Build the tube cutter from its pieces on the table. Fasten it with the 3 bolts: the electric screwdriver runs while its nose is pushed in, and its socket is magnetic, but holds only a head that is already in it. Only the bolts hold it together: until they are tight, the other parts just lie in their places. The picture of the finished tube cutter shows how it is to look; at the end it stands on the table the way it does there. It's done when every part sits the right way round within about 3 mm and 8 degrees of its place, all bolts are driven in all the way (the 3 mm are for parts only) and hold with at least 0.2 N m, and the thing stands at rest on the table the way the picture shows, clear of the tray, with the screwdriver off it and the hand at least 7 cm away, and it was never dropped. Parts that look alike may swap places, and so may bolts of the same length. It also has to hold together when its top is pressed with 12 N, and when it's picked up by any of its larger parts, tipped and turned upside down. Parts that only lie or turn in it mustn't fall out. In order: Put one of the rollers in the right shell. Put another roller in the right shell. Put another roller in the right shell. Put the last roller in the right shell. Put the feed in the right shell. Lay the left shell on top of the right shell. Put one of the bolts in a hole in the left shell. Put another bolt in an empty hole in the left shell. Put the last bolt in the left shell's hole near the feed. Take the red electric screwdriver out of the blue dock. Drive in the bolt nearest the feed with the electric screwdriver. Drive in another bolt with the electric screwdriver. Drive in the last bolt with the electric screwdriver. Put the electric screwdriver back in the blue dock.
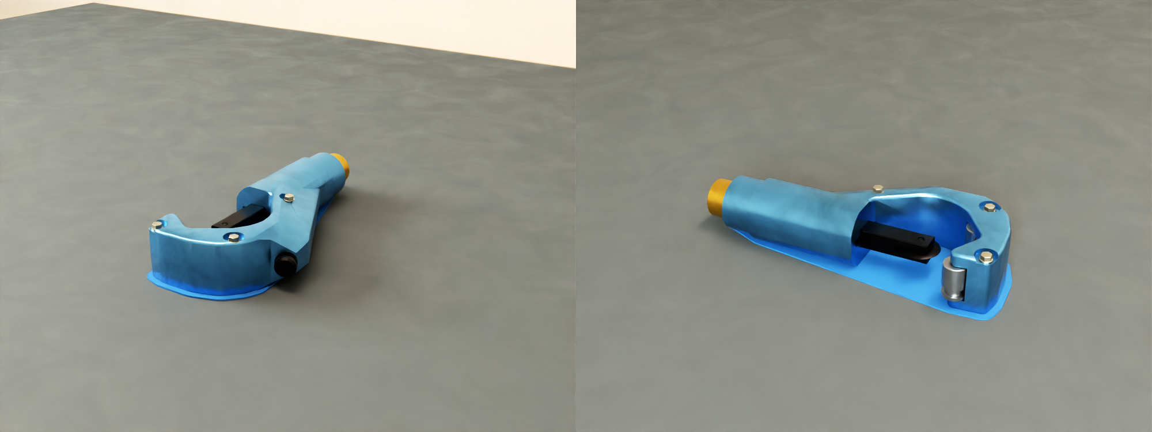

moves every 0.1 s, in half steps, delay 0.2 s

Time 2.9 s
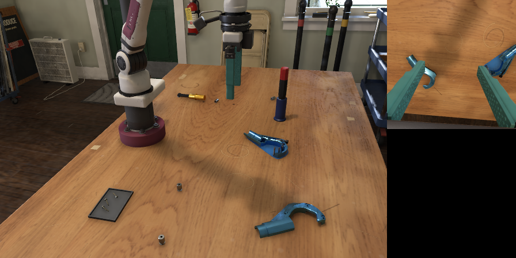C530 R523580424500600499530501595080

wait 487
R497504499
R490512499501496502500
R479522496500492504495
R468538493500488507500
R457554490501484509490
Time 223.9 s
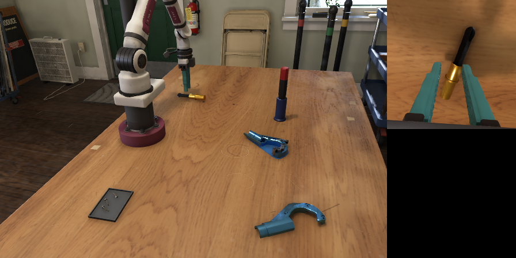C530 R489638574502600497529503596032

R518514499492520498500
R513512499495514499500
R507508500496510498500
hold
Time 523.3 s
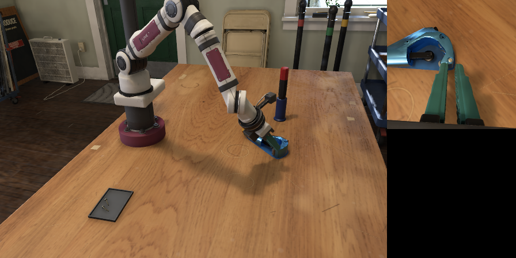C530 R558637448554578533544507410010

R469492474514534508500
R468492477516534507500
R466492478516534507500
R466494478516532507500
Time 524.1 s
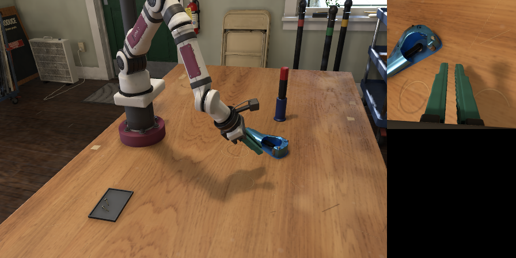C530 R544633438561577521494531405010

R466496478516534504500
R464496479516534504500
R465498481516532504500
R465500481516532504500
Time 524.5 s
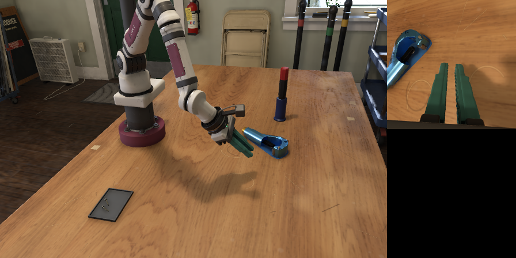C530 R537632433563576515469542414010

R465500481516532504500
R464500482517532501500
R464500482517534501500
R464500482517534501500
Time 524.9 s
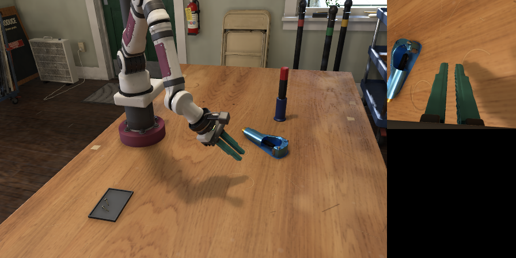C530 R529631429564576509449551431010

R465500484517532501500
R465500484516532500500
R462502483516532500500
R462502483516532500500
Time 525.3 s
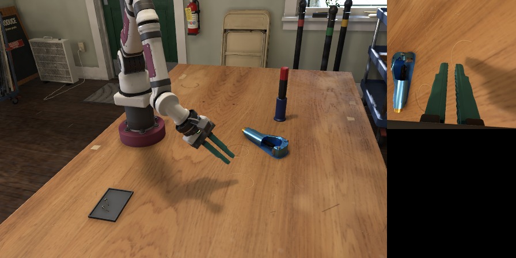C530 R521631425566575502434559453010

R463502485516532500500
R465502484516532500500
R462502483518534499500
R460502484518534499500
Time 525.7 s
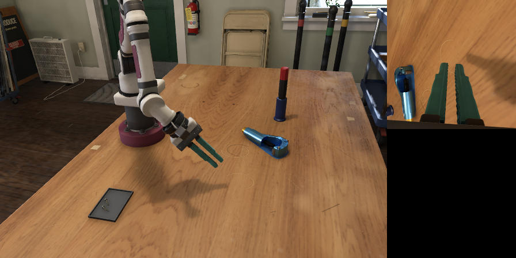C530 R513632422566575495426564478010

R461502486517532497500
R462502487517532497500
R462502487517532497500
R462502487517532497500
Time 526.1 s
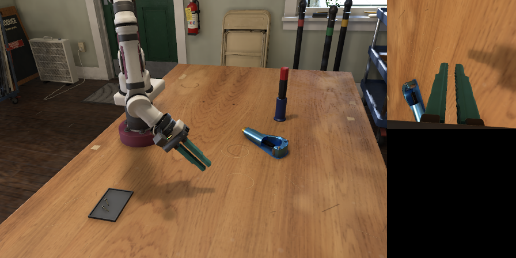C530 R504632418566574488426567506010

R462502487516534495500
R461502488516534495500
R461502488518532494500
R462504490518532494500
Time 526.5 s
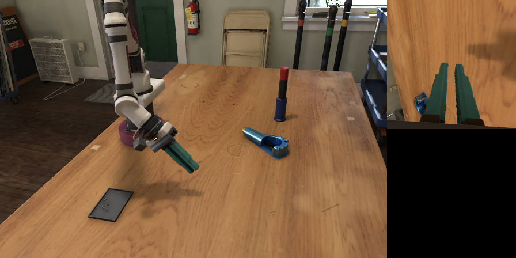C530 R496632415565574481434567533010

R463504489516532495500
R463502489515532494500
R462502490517532493500
R460504491517532493500
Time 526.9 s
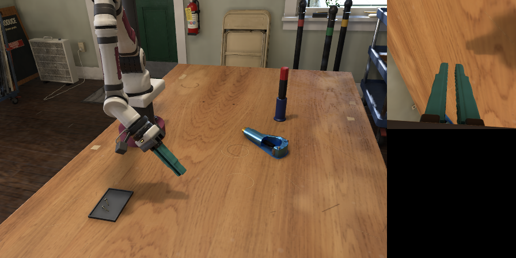C530 R487633413563573474448565556010

R460504491517532493500
R460504491515532491500
R463504492514532492500
R464506494515534491500
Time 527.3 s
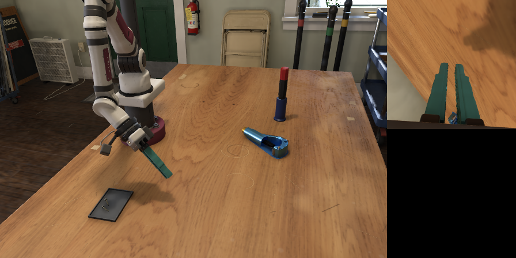C530 R478633411561572468468559574010

R462506495515532491500
R462506495514532489500
R462506495514532489500
R462506495514532489500
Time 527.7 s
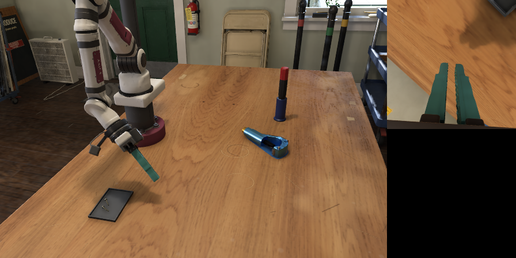C530 R470634409558572461493552585010

R462506495514532489500
R462508495514532489500
R463508496512532488500
R463508496512532488500
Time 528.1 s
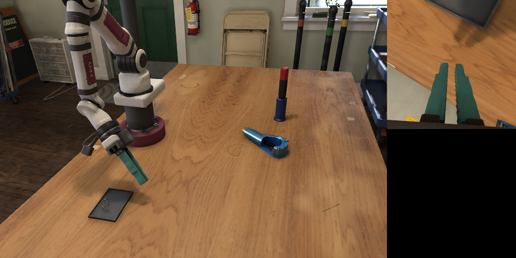C530 R461636408555571455519541589010

R461510497513532487500
R461510497512532486500
R463510496512532486500
R464512498512532486500
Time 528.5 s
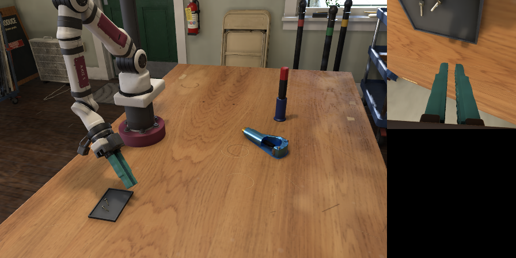C530 R453638408550570449544530585010

R462512499511532487500
R462512499511532487500
R463512501512532486500
R465514500510532485500
